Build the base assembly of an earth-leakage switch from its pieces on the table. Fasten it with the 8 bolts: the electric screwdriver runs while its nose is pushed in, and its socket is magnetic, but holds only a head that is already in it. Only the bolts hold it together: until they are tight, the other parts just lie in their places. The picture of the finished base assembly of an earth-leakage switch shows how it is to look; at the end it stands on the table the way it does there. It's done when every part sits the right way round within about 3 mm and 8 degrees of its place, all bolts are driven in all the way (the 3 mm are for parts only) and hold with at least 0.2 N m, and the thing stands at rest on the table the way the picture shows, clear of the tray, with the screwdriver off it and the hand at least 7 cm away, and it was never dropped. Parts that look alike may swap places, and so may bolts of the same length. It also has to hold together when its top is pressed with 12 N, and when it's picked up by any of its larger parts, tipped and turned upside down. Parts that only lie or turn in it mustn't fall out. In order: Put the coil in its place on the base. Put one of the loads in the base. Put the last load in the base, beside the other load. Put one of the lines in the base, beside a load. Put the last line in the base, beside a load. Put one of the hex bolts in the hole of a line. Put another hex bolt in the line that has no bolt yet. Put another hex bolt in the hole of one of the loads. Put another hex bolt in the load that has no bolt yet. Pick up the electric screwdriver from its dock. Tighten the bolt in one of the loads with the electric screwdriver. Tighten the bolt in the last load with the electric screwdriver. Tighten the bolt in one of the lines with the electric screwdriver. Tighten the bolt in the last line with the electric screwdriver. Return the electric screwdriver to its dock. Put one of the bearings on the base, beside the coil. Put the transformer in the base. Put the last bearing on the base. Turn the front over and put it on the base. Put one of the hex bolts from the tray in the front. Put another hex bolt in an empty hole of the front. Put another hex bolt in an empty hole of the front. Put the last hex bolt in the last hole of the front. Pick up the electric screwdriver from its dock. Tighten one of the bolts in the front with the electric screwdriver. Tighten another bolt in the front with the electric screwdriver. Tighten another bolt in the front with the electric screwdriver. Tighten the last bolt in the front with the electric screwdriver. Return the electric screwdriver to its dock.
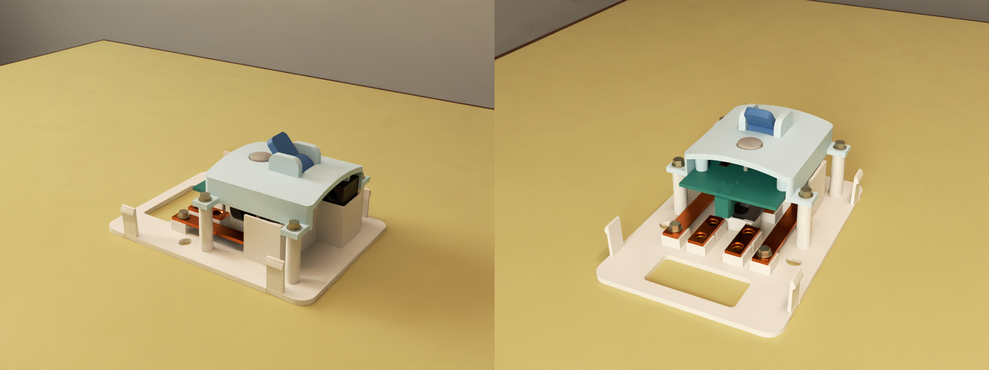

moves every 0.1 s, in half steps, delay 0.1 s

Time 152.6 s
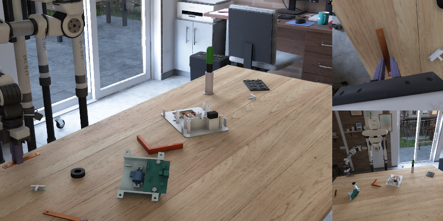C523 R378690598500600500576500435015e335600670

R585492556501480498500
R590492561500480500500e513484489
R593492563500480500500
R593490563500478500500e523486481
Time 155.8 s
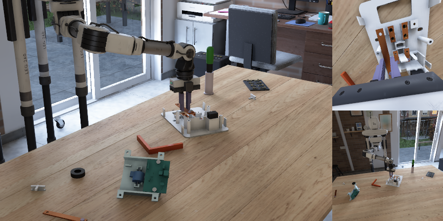C523 R517682690502600495593500538015e438601653

R500500500
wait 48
R500502500
R499506502500498500500
R499508502
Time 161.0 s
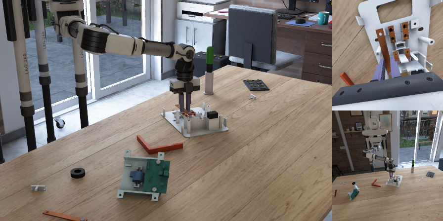C523 R517683689502600495593500537015e438602653

R500508500
R500510500
R500510500
R500510500
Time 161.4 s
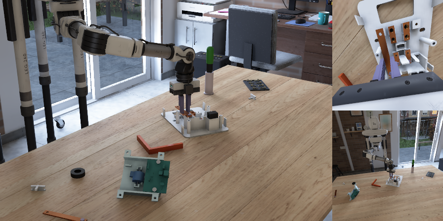C523 R517685690502600495592500538015e438603653

R500510500
R500510500
R500510500
R500510500
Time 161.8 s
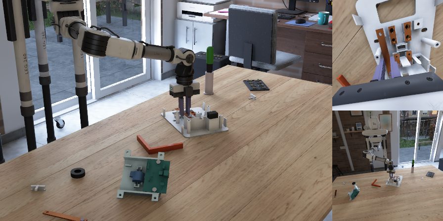C523 R517687690502600495592500538015e439604653

R500510500
R500512500
R499512502
R499510502
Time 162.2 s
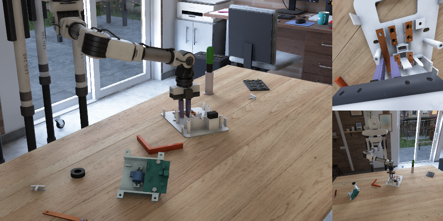C523 R517689690502600495592500538015e439606653

R500510500
R500510500
R500508500
R500506500
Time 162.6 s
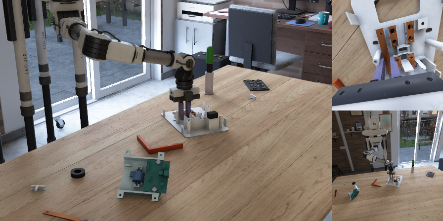C523 R517692690502600495592500538015e439608653

R500506500
R500504500
R500504500
hold
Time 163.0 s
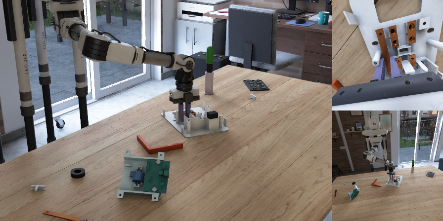C523 R517693690502600495592500538015e439608653

hold
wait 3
R500500500498500499514
R500500500498500499509
hold
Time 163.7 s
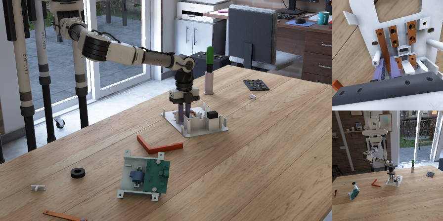C523 R517693690502600495592500538021e439608653

R500502500500500500500
hold
hold
R500500500
R500494500
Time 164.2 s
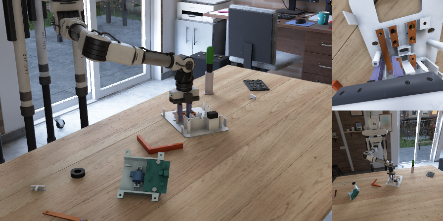C523 R517693690502600495592500538024e439608653

R500488500e502486501
R500480500
R500476500
R500480500
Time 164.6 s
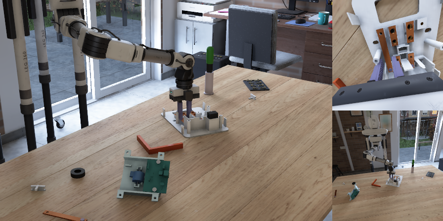C523 R517690690502600495592500538024e439606653

R500484500
R500490500
hold
hold
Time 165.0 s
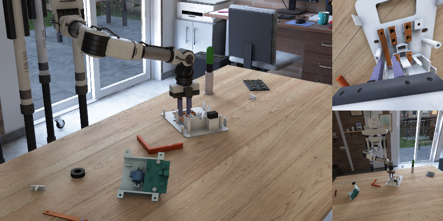C523 R517687690502600495592500538024e439605653

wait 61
R500492500
R500480500
R500460500
R500444500
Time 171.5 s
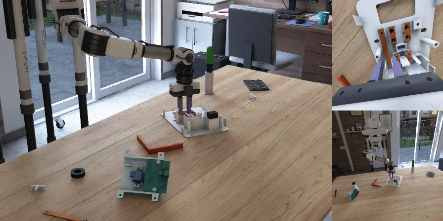C523 R517684690502600495592500538024e438602653

R500440500
R500446500e497466501
R499460502
R499472502
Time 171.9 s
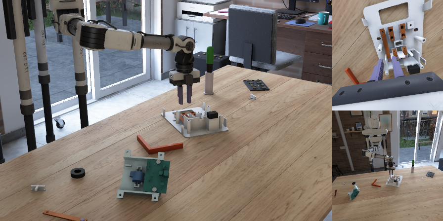C523 R517672690502600495592500538024e437596652

R502484501
hold
hold
hold
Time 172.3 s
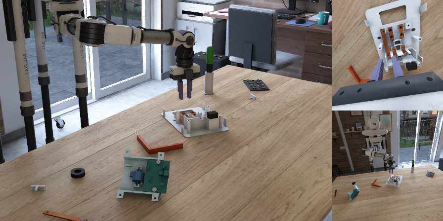C523 R517670690502600495592500538024e437595652

hold
B501499500
B507494500
B516487500
B526479500
B534472500
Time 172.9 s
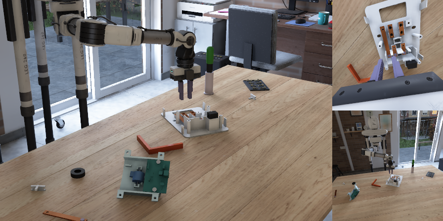C523 R518669687502600495592500538024e438595649

B540466500
B544463500
B546462500
B544463500
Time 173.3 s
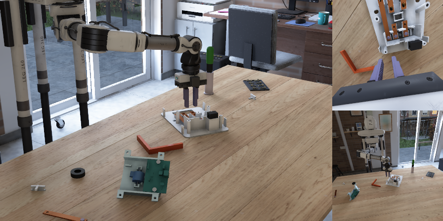C523 R523670662502600495592500538024e444595621

B540467500
B534472500
B527478500
B517485500
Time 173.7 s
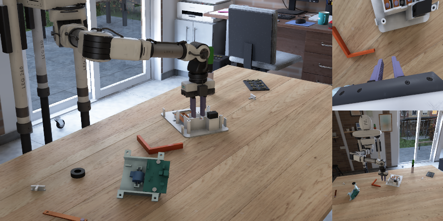C523 R528670641502600495592500538024e448595602

B507494500
hold
hold
hold
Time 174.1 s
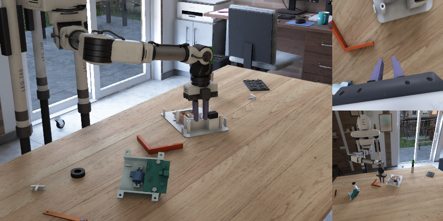C523 R529669637502600495592500538024e448595600

R499502497
hold
hold
hold
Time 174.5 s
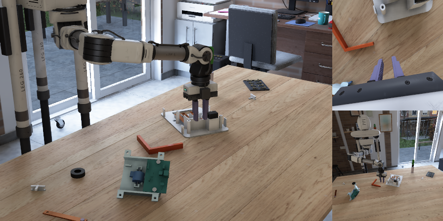C523 R529670637502600495592500538024e448595599

hold
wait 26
R500490500
R498478499500500500508
R492468491500506500500
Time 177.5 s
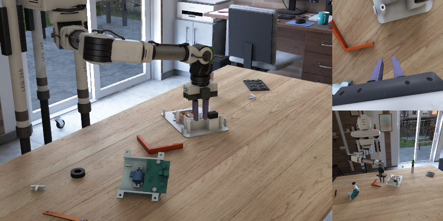C523 R529668637502600495592500538024e448594599

R481460480500512500500
R466468462501524498500e453478485
R451484444501534498500
R439494430503542499500
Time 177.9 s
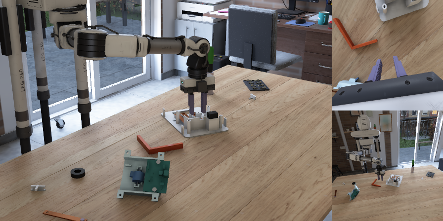C523 R525662633502600495596499529032e442591597

R431498423503548499500e412492477
R426500421503550499500
R425500418503550499500e407492488
R425502418503550499500
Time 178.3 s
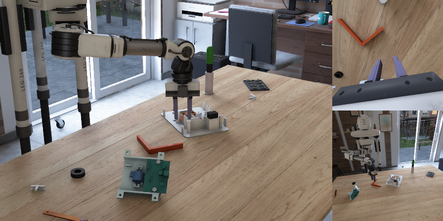C523 R508661614502600497600498490032e418590592

R425500418501550498500
R426500421500550500500e417494503
R426500421502550501500
R427500419502550501500e428494509
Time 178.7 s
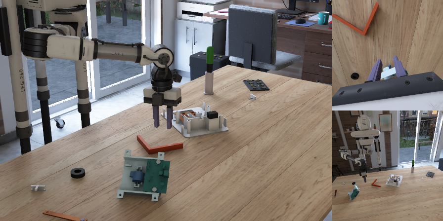C523 R492661597502600497589497454032e400589593

R425500418503550499500
R424500420501550498500e435496513
R426500421500550500500
R426500421502550501500e450496515
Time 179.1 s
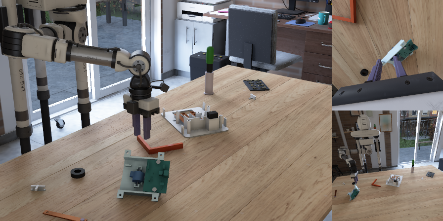C523 R476661579501600498565498424032e385589595

R426502421502550501500
R427500419500550500500
R428502417500550500500e467502513
R427502419500550500500
